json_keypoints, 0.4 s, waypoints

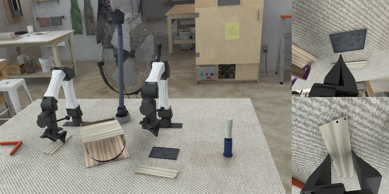R 301 -312 15, 8 -1 -100, 12 99 0, 61. L 359 290 105, 17 0 -99, 43 90 7, 0. Camera 1657 535 852, -91 -20 -37, -18 98 -8
{"right": {"points": [290.9, -310.5, 134.9, 296.0, -352.1, 15.4, 305.6, -271.9, 15.2]}, "left": {"points": [338.7, 290.2, 223.6, 363.4, 298.8, 106.0, 354.7, 280.8, 104.6]}}

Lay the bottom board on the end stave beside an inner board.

{"right": {"points": [291.0, -310.5, 139.6, 295.6, -350.1, 20.0, 304.7, -273.9, 19.8]}, "left": {"points": [339.5, 288.3, 224.1, 372.7, 312.5, 107.5, 347.6, 258.9, 104.4]}}
